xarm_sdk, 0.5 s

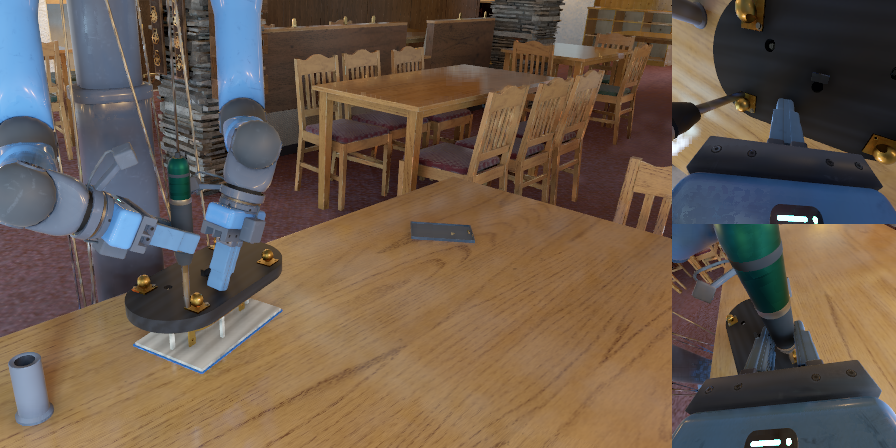R 526 -107 216, -6 88 -47, 100 6 0, 30. L 497 -41 116, 6 -35 -93, -41 84 -34, 0. Base. Camera 1291 -403 573, -74 55 -38, 58 81 3
right.set_servo_cartesian([525.8, -106.9, 216.4, 180.0, -61.9, 93.7])
right.set_gripper_position(268)
left.set_servo_cartesian([496.6, -40.8, 115.7, -159.9, -5.6, -156.1])
left.set_gripper_position(0)
base.move(0.0, 0.0, 0.0)

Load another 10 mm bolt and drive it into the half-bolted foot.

right.set_servo_cartesian([525.2, -106.3, 225.0, 180.1, -62.3, 94.3])
right.set_gripper_position(0)
left.set_servo_cartesian([494.7, -40.2, 95.6, -160.4, -6.3, -156.2])
base.move(-0.1, 0.2, 0.0)
